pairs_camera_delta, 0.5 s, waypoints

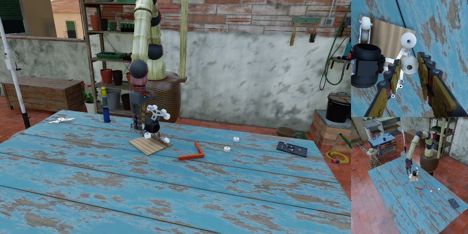R -173 37 1146, -3 91 42, -50 35 -79, 32. Base. Camera 664, 2 -91 -41

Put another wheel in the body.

position x=+0 y=+10 z=+4 rotation rx=-0.5 ry=+0.1 rz=-0.4 grip=-4 | base forward=+0 left=+0 turn_left=+0.0
